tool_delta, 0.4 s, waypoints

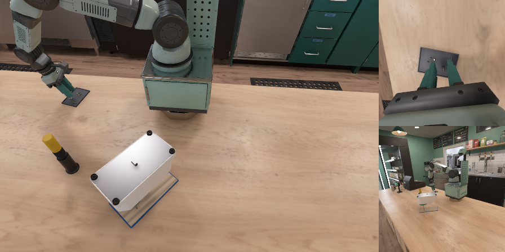R -536 704 761, 30 95 2, 6 0 -100, 28. Camera 756, 1 78 63, 100 -1 0

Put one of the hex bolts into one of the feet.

R498498501501523498500
